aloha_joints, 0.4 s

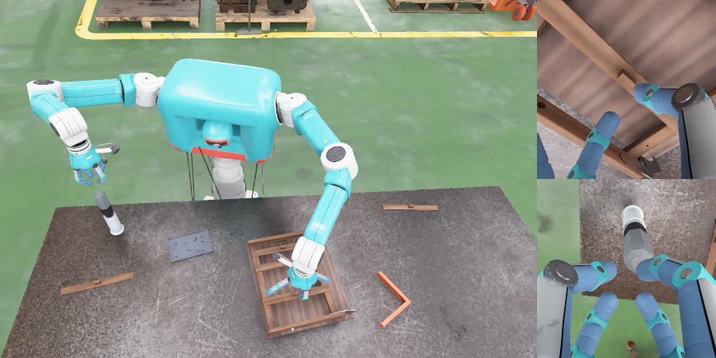R joints 92 72 -60 103 107 -104 77, 444 -293 271, 0 0 -100, 92 -39 0, 26, tips 0 -20 123, 20 0 123, 0 20 123, -20 0 123. L joints 92 55 -99 58 -69 76 -139, 599 375 92, 0 0 -100, -92 -39 0, 21, tips 0 17 123, 96 0 108, 0 -17 123, -93 0 112. Torso joints 353. Base. Camera 1057 310 1105, -65 -7 -76, -16 99 4
[1.612, 0.958, -1.724, 1.011, -1.209, 1.326, -2.424, 0.16, 0.000, 0.017, 0.123, 0.096, 0.000, 0.108, 0.000, -0.017, 0.123, -0.093, 0.000, 0.112, 1.600, 1.264, -1.049, 1.803, 1.869, -1.817, 1.347, 0.21, 0.000, -0.020, 0.123, 0.020, 0.000, 0.123, 0.000, 0.020, 0.123, -0.020, 0.000, 0.123, 0.353, 0.000, 0.000, 0.000]

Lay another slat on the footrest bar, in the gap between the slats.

[1.620, 1.076, -1.728, 1.062, -1.191, 1.348, -2.272, 0.17, 0.000, 0.018, 0.123, 0.096, 0.000, 0.108, 0.000, -0.017, 0.123, -0.096, 0.000, 0.108, 1.601, 1.263, -1.049, 1.804, 1.869, -1.817, 1.347, 0.21, 0.000, -0.020, 0.123, 0.020, 0.000, 0.123, 0.000, 0.020, 0.123, -0.020, 0.000, 0.123, 0.353, 0.000, 0.000, 0.000]
